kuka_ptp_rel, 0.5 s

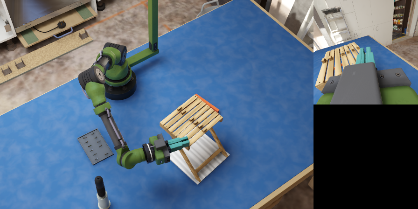R joints 50 55 39 80 31 96 -151, 520 -19 233, 28 96 2, 96 -28 -2, 6. Camera 1139 -574 1605, -48 33 -81, 57 82 0

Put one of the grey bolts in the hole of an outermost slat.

PTP_REL {A1 -0.07, A2 0.51, A3 -0.07, A4 -0.02, A5 -0.11, A6 -0.18, A7 -0.33}
GRIP(0.0)
